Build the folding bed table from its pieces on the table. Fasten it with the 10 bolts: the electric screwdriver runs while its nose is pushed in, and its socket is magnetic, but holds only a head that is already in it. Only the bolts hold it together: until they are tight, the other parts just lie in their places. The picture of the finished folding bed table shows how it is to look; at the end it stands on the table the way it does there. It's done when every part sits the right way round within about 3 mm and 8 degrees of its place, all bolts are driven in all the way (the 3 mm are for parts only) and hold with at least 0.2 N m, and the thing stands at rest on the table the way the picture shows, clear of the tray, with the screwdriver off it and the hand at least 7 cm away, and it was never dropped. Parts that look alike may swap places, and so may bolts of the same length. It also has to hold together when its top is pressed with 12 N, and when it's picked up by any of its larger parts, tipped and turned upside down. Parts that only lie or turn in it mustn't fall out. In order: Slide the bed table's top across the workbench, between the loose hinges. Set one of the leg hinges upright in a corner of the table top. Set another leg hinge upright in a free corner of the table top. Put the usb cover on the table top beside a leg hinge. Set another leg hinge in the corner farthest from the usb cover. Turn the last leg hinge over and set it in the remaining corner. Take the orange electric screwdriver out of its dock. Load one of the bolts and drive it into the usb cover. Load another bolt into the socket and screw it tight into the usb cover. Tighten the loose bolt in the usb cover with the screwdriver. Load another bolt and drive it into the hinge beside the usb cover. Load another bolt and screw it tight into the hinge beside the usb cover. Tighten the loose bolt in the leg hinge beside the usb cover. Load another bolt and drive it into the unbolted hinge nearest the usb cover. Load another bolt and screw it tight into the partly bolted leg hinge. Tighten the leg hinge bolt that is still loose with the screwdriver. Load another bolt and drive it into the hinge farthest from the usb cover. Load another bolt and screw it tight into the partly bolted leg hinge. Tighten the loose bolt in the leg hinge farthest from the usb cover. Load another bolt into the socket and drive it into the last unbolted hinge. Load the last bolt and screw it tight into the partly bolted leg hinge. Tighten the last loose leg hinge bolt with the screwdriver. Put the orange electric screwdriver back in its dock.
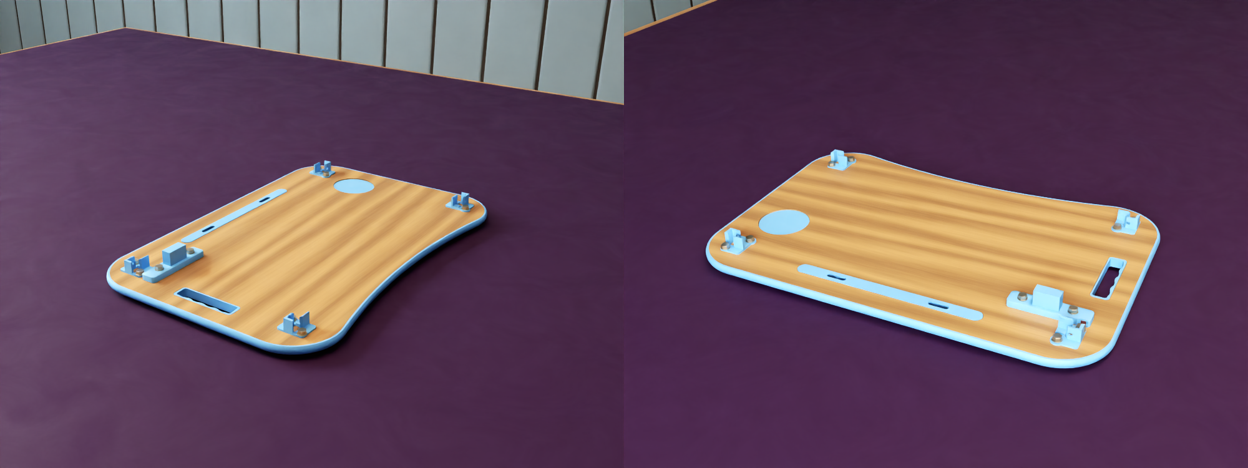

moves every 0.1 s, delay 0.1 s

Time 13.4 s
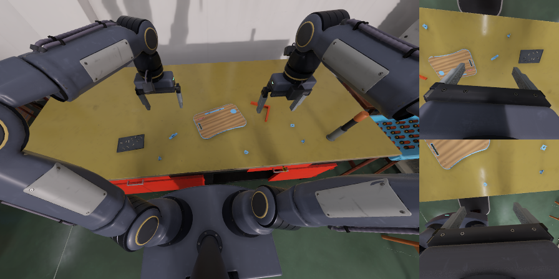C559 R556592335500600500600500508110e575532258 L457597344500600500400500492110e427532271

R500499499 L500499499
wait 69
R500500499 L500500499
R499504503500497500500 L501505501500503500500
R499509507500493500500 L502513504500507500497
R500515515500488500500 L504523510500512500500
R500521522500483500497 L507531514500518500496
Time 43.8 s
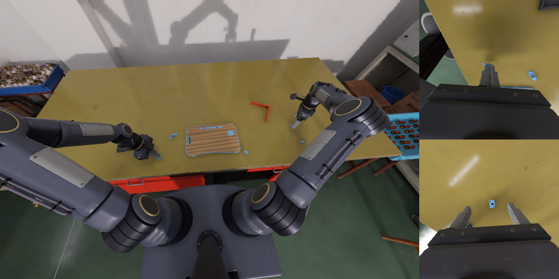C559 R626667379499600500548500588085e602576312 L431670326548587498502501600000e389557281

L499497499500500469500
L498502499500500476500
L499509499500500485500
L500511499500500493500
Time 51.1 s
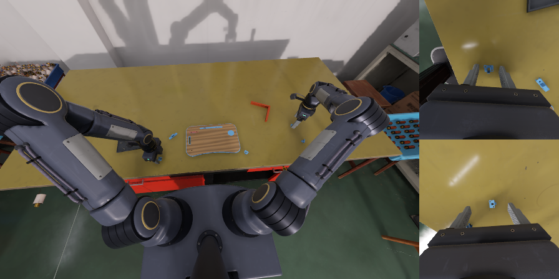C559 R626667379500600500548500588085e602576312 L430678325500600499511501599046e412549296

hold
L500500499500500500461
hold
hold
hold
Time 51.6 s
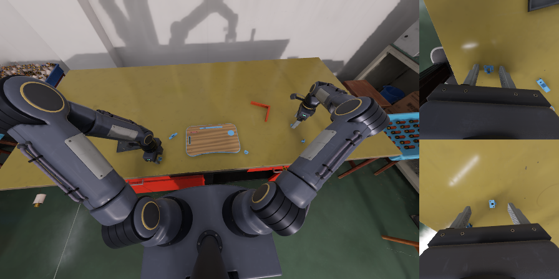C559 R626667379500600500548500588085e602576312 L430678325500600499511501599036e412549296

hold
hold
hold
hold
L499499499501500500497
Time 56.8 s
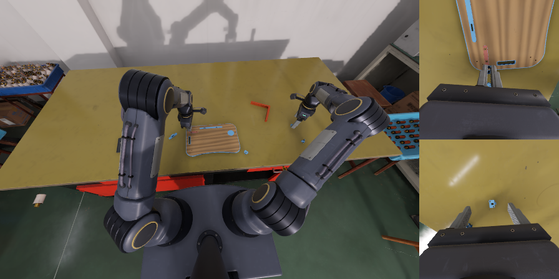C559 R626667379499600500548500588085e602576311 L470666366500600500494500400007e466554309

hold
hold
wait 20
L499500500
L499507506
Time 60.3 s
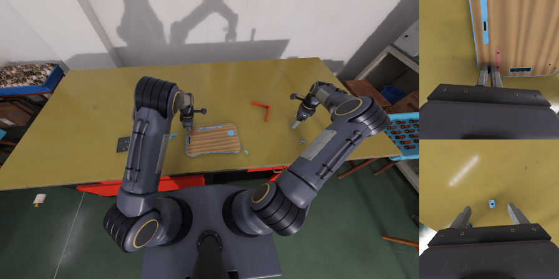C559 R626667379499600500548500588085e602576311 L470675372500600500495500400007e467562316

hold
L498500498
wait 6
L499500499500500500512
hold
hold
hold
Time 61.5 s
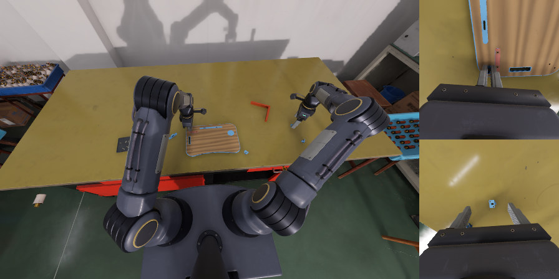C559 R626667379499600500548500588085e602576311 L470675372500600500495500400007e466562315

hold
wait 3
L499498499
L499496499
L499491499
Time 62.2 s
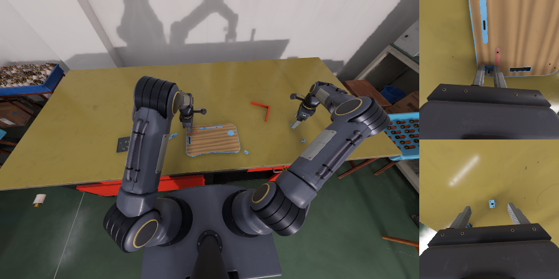C559 R626667379499600500548500588085e602576311 L470675372500600500495500400019e466562315

L499485499
L500481499
L500480500
L500481500
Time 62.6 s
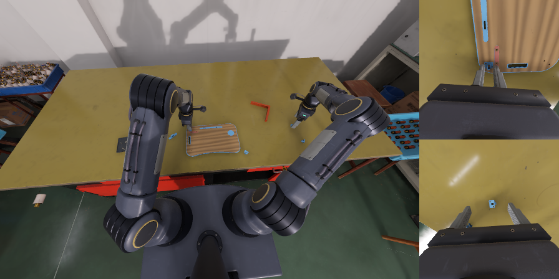C559 R626667379499600500548500588085e602576311 L470668372500600500495500400019e466558312

L499485499
L499490498
hold
hold
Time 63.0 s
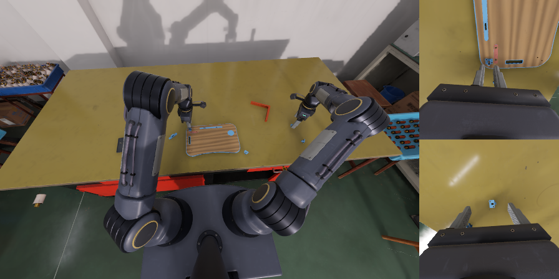C559 R626667379499600500548500588085e602576311 L470663372500600500495500400019e465555310

hold
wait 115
R500499499500500500460
R503499500503498505460
R508501500506494510460
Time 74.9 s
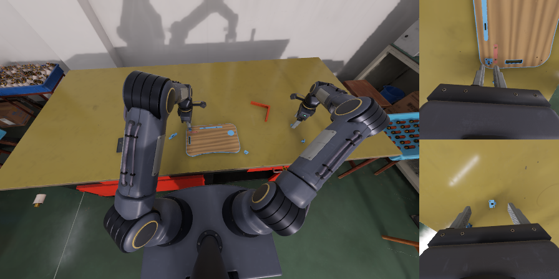C559 R627667379496600502547500588085e603577311 L470663372500600500495500400019e466555310

R514505499508491516500
R515510500509489521462
R510516500507492517500
R502521500504496509500
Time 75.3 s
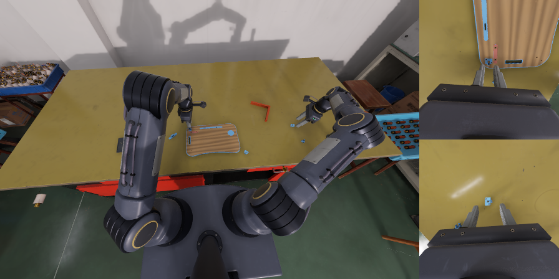C559 R632672379470595510534500594045e611592308 L470663372500600500495500400019e465555310

R497516500
R496509500500500500468
R497502500500500500500
hold
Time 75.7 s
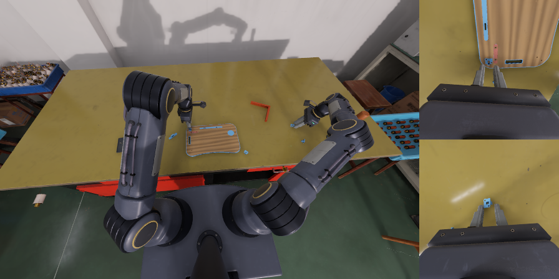C559 R631677380467594511533500594013e612597309 L470663372500600500495500400019e465555310

R500499499
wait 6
R499499499500500500525
hold
hold
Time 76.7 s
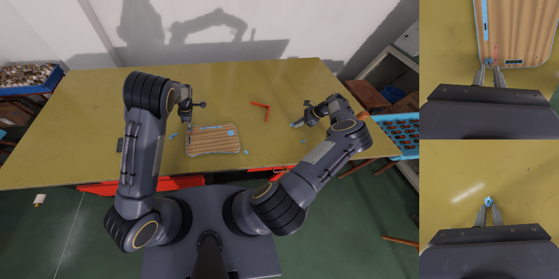C559 R632677380467594511533500594013e612597309 L470663372500600500495500400019e465555310

hold
hold
hold
R499498499
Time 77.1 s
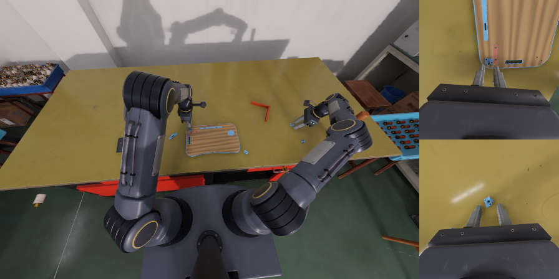C559 R632677380467594511533500594038e612597309 L470663372500600500495500400019e465555310

R499496499
R500493498500500500522
R500489498
R501486499500500499540
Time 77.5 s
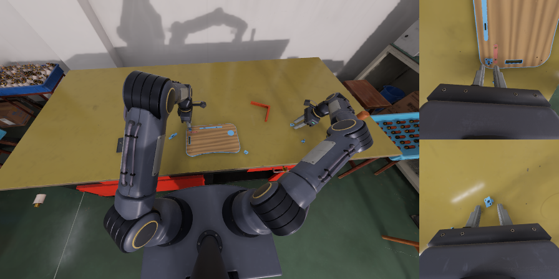C559 R632675380467594511533501594038e612596309 L470663372500600500495500400019e465555310

R501481499500501498540
R499479499499502496540
R496482500497504492536
R492487501495506487500
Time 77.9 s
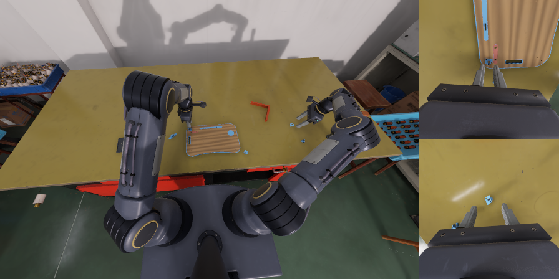C559 R632668380472595510535500594071e610588308 L470663372500600500495500400019e465555311

R490493501494508484500
R490498501493508484500e484482509
R492501500494507488500
R494502500496505492500
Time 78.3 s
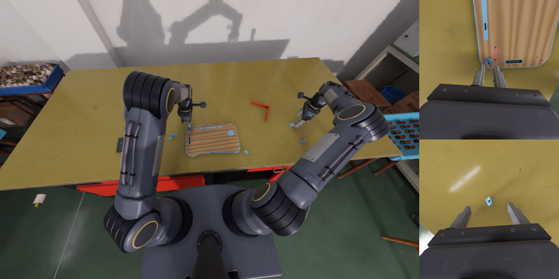C559 R628666381494600503545500589085e604579311 L470663372500600500495500400019e466556311

R497500499498502496500
hold
hold
hold
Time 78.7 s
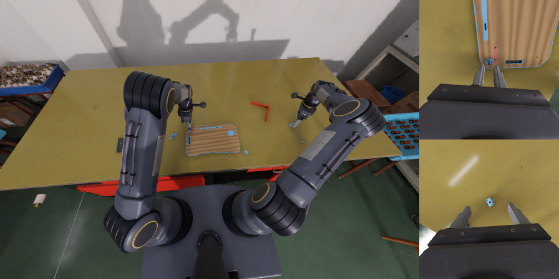C559 R627667381499600500548500588085e603578312 L470663372500600500495500400019e465556311

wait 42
R499499499500500499462
R500499500499496497500
R501499500497489494460
R502500500496481489460
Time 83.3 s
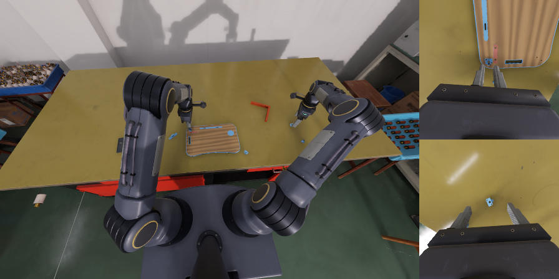C559 R628667381504600498541500591068e601578313 L470663372500600500495500400019e465556311

R503501501495474484470
R504503501496472483500
R504506502498474484500
R505513502500481488500
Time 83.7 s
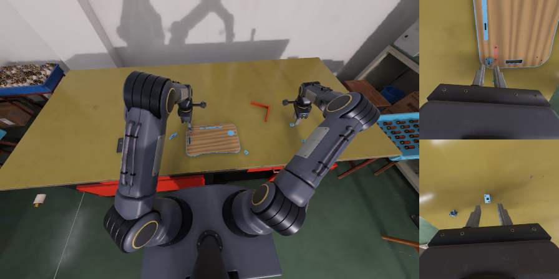C559 R630669382528596499503500600038e597574316 L470663372500600500495500400019e466556311

R505520501501490494500
R504518500500496497500
R502510500500499499475
R500503500 L499499499
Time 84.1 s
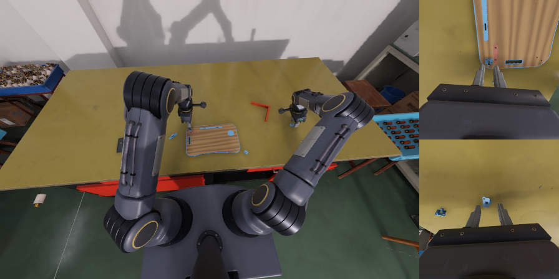C559 R632676383534594502493500600038e596577317 L470663372500600500495500400019e465556310

hold
hold
hold
hold
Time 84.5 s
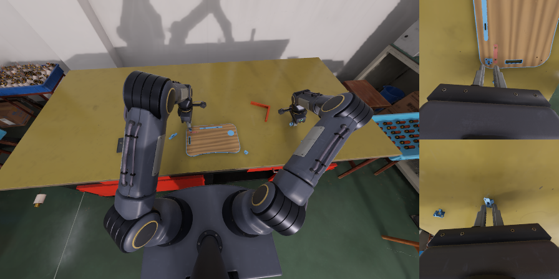C559 R632677383534594502493500600013e597577318 L470663372500600500495500400019e466556310

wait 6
R499499499500500500525
hold
hold
hold
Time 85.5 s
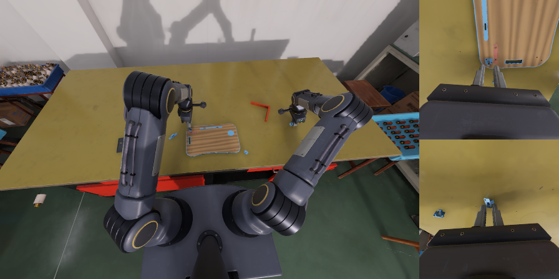C559 R632677383534594502493500600013e597577318 L470663372500600500495500400019e465556310

hold
hold
hold
R499496499
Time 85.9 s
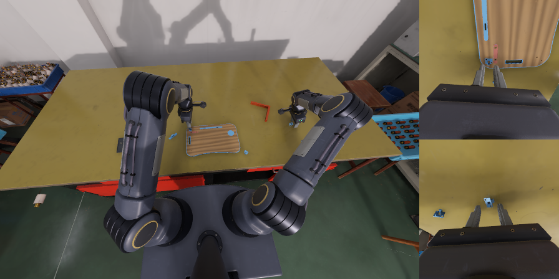C559 R632677383534594502493500600038e597578318 L470663372500600500495500400019e465556310

R498494499500500500513
R497490499
R497486499500500500518
R497480499500501501500
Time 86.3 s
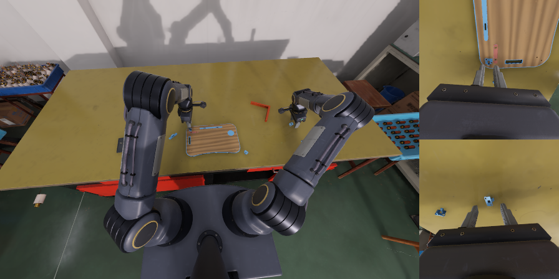C559 R631674383534594502493500600058e596575317 L470663372500600500495500400019e465556310

R496477498500503502520
R495479498500508505500
R495483498500514508500
R496492498501520512500
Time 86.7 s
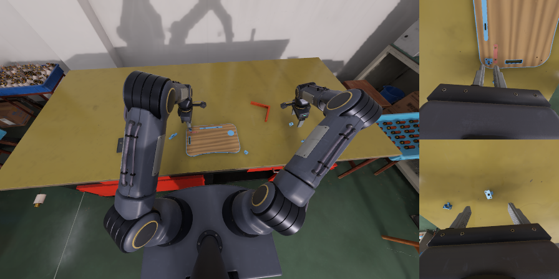C559 R630665382528596500502500600085e596573315 L470663372500600500495500400019e466556311

R495500498502523514500
R495504499503524514500
R495504499504521512500
R496503499504516509500
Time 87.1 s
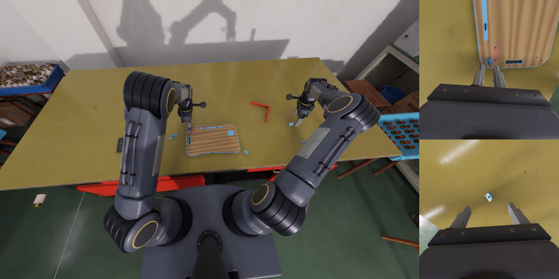C559 R628666382508600497535500594085e600578315 L470663372500600500495500400019e465556310

R498501499503510506500
R498500499502505503500
R499499499501502501500
hold
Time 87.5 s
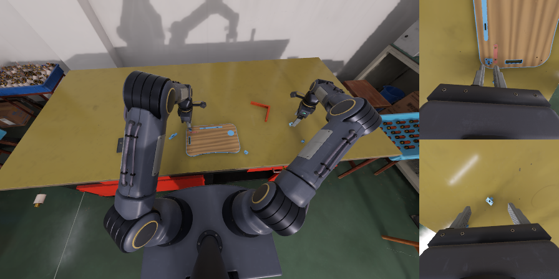C559 R627667382500600500548500588085e601578313 L470663372500600500495500400019e465556310

R499499499
hold
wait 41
R499498499500500500477
R499499499499497499500
